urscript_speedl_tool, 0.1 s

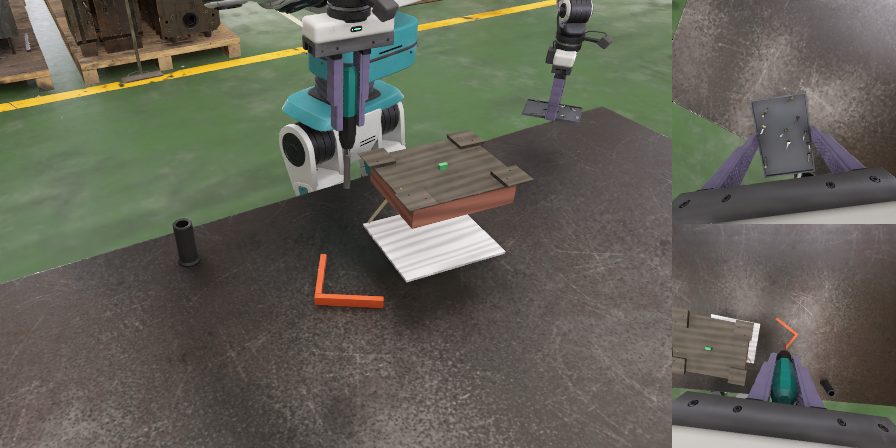R 18 425 862, 0 100 0, -90 0 -43, 27. L 587 693 1473, 0 100 0, -40 0 -92, 96. Base. Camera 802, 0 59 81, 100 0 0

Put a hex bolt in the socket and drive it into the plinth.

speedl(in_tool([0.000, 0.000, 0.000, 0.00, 0.00, 0.00]), a=5) # right
rq_move(255) # right
speedl(in_tool([-0.025, 0.102, 0.123, 0.00, 0.00, 0.00]), a=5) # left
rq_move(84) # left
set_base([0.000, 0.000, 0.00])
